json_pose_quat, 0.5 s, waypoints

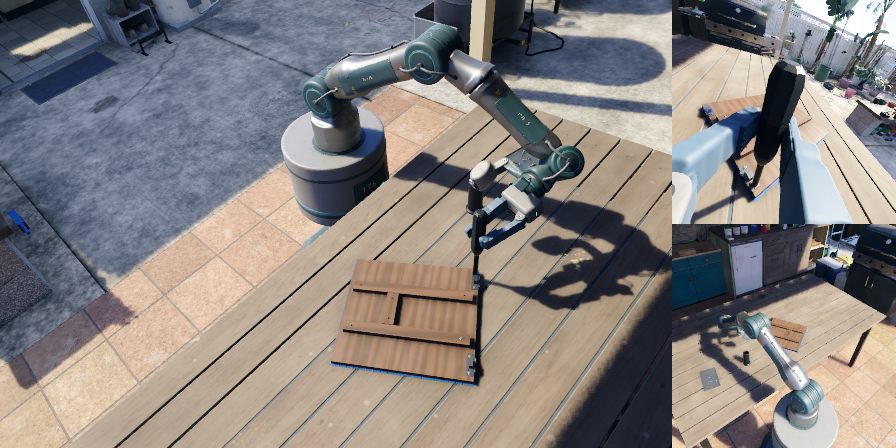R 647 -157 919, -27 -92 -30, -96 28 1, 29. Base. Camera 1053 -800 1770, -57 40 -72, 69 71 -15
{"arm": {"position": [0.647, -0.157, 0.919], "rotation": [0.477, 0.485, -0.642, 0.353], "gripper": 0.029}, "base": [0.000, 0.000, 0.000]}

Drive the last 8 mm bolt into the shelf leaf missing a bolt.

{"arm": {"position": [0.647, -0.157, 0.915], "rotation": [0.474, 0.485, -0.644, 0.353], "gripper": 0.000}}
